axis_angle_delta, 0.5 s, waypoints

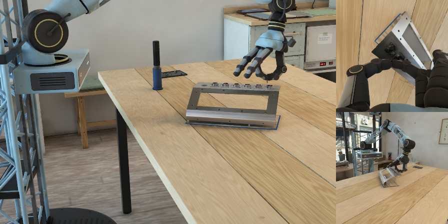R 825 43 134, -22 -22 -95, -87 -39 29, 0, tips 0 -12 157, 30 110 168, 0 8 160, -30 111 167. Camera 408 -1680 579, 3 95 -31, 100 -4 -3

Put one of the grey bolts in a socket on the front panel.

position: -0.4 -0.8 -0.8; thumb: 0.0 0.1 -0.1; index: 0.0 0.1 0.0; middle: 0.0 -0.1 -0.1; ring: 0.0 0.0 0.0
